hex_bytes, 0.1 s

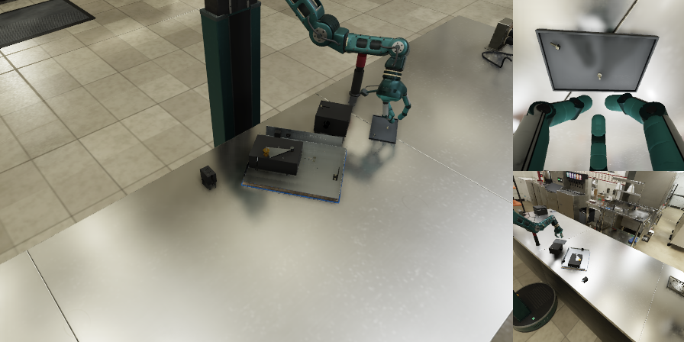R 497 867 1181, 31 95 -3, 67 -19 72, 19, tips 0 -18 152, 16 9 152, -15 9 153. Base. Camera 932, 0 69 72, 100 0 0

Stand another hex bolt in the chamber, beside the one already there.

81B7F48218378AA68DDD2800800800800800800800800800800800800
